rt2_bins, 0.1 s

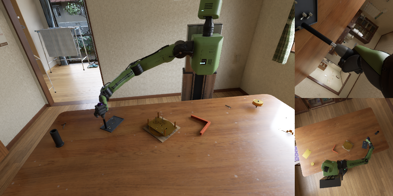R 504 -671 923, 87 -50 -5, 49 87 -4, 0, tips 35 64 102, 20 37 69, 5 36 68, -10 33 62. Base. Camera 1167 -219 1440, -85 -16 -51, -15 99 -6

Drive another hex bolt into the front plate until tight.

0 128 127 127 127 127 128 255 128 128 128 128 128 128 128 128 128 128 128 128 128 128 128
